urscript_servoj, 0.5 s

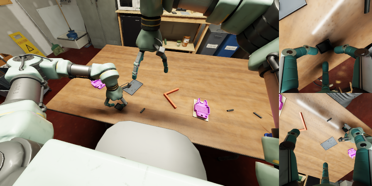R joints 113 3 -86 83 -109 120 131, 449 60 298, -1 0 -100, 0 100 0, 142, tips 0 -82 147, 71 41 147, -71 41 147. L joints 88 51 -99 129 -128 99 -59, 382 219 52, 0 0 -100, -29 -96 0, 45, tips 0 33 136, 25 -15 133, -25 -15 133. Torso joints 280. Base. Camera 100 18 549, 61 14 -78, 22 -98 0
servoj([1.9739, 0.0606, -1.5092, 1.4452, -1.8966, 2.0990, 2.2791]) # right
rq_move(0) # right
set_thumb([0.000, -0.082, 0.147]) # right
set_index([0.071, 0.041, 0.147]) # right
set_middle([-0.071, 0.041, 0.147]) # right
servoj([1.5369, 0.8878, -1.7306, 2.2447, -2.2379, 1.7316, -1.0258]) # left
rq_move(174) # left
set_thumb([0.000, 0.033, 0.136]) # left
set_index([0.025, -0.015, 0.133]) # left
set_middle([-0.025, -0.015, 0.133]) # left
set_torso([0.280])
set_base([0.000, 0.000, 0.0000])

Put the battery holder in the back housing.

servoj([1.5057, 0.8841, -1.7455, 2.2436, -2.2752, 1.7072, -1.0142]) # left
rq_move(164) # left
set_thumb([0.000, 0.033, 0.134]) # left
set_index([0.030, -0.017, 0.135]) # left
set_middle([-0.030, -0.017, 0.135]) # left
